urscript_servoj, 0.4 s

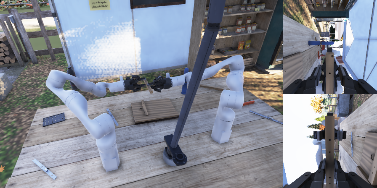R joints -40 88 -67 111 -42 29 52, 468 -20 952, -1 100 0, 0 0 -100, 18. L joints -32 79 -54 98 -55 46 57, 534 22 953, 0 -100 1, 0 1 100, 44. Camera -545 268 1596, 81 -17 -56, -24 -97 -5
servoj([-0.6962, 1.5375, -1.1654, 1.9311, -0.7309, 0.5025, 0.9136]) # right
rq_move(203) # right
servoj([-0.5516, 1.3737, -0.9443, 1.7151, -0.9557, 0.8019, 0.9917]) # left
rq_move(124) # left

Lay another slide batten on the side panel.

rq_move(255) # right
servoj([-0.6359, 1.3438, -0.8949, 1.7033, -0.8881, 0.9087, 0.9420]) # left
